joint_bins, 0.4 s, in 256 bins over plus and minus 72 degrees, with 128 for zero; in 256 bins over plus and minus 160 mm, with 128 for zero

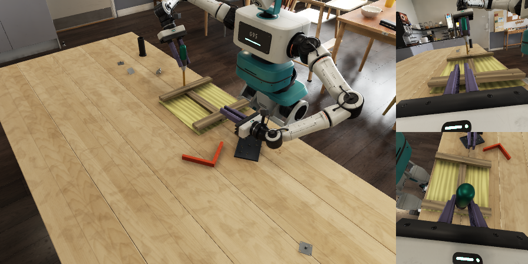R joints 131 60 -124 106 -39 66 121, 423 -168 176, -1 61 -79, 100 2 0, 32. L joints 56 68 -80 94 -5 59 -113, 437 148 90, 7 -100 -3, -100 -7 0, 13. Torso joints 218. Base. Camera 1138 889 839, -46 -61 -65, -80 60 -1

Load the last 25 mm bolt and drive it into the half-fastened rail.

128 129 128 128 128 128 128 0 128 128 128 128 128 128 128 26 128 128 128 128
